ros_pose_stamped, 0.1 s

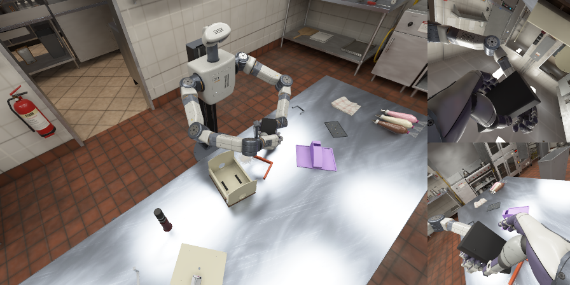R 623 -103 271, -62 61 -50, 73 68 -7, 95, tips 15 -8 124, 21 101 126, 4 103 125, -12 103 122, -28 102 104. L 583 -62 225, 61 -61 49, 73 68 -7, 69, tips 16 -5 125, 22 -89 125, 4 -90 125, -12 -90 122, -27 -85 109. Base. Camera 1060 -758 1075, -54 38 -75, 63 78 -7
right_pose: {position: {x: 0.6231, y: -0.1026, z: 0.2709}, orientation: {x: -0.363, y: -0.786, z: -0.171, w: 0.471}}
right_gripper: {position: 0.0952}
right_thumb: {thumb_x: 0.0150, thumb_y: -0.0083, thumb_z: 0.1242}
right_index: {index_x: 0.0210, index_y: 0.1013, index_z: 0.1257}
right_middle: {middle_x: 0.0040, middle_y: 0.1026, middle_z: 0.1253}
right_ring: {ring_x: -0.0124, ring_y: 0.1032, ring_z: 0.1217}
right_little: {little_x: -0.0281, little_y: 0.1016, little_z: 0.1038}
left_pose: {position: {x: 0.5834, y: -0.0616, z: 0.2250}, orientation: {x: 0.174, y: 0.472, z: -0.363, w: 0.785}}
left_gripper: {position: 0.0691}
left_thumb: {thumb_x: 0.0155, thumb_y: -0.0053, thumb_z: 0.1245}
left_index: {index_x: 0.0217, index_y: -0.0892, index_z: 0.1251}
left_middle: {middle_x: 0.0043, middle_y: -0.0897, middle_z: 0.1251}
left_ring: {ring_x: -0.0118, ring_y: -0.0898, ring_z: 0.1216}
left_little: {little_x: -0.0274, little_y: -0.0854, little_z: 0.1089}
base: {forward: 0.0000, left: 0.0000, turn_left: 0.000}

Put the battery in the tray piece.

right_pose: {position: {x: 0.6204, y: -0.1009, z: 0.2699}, orientation: {x: -0.363, y: -0.786, z: -0.171, w: 0.471}}
right_gripper: {position: 0.0947}
right_thumb: {thumb_x: 0.0150, thumb_y: -0.0084, thumb_z: 0.1244}
right_index: {index_x: 0.0211, index_y: 0.1019, index_z: 0.1252}
right_middle: {middle_x: 0.0040, middle_y: 0.1024, middle_z: 0.1253}
right_ring: {ring_x: -0.0125, ring_y: 0.1025, ring_z: 0.1217}
right_little: {little_x: -0.0280, little_y: 0.1017, little_z: 0.1041}
left_pose: {position: {x: 0.5827, y: -0.0613, z: 0.2270}, orientation: {x: 0.172, y: 0.472, z: -0.362, w: 0.785}}
left_gripper: {position: 0.0542}
left_thumb: {thumb_x: 0.0135, thumb_y: -0.0446, thumb_z: 0.1167}
left_index: {index_x: 0.0210, index_y: -0.0667, index_z: 0.1232}
left_middle: {middle_x: 0.0042, middle_y: -0.0784, middle_z: 0.1235}
left_ring: {ring_x: -0.0121, ring_y: -0.0836, ring_z: 0.1215}
left_little: {little_x: -0.0275, little_y: -0.0853, little_z: 0.1089}
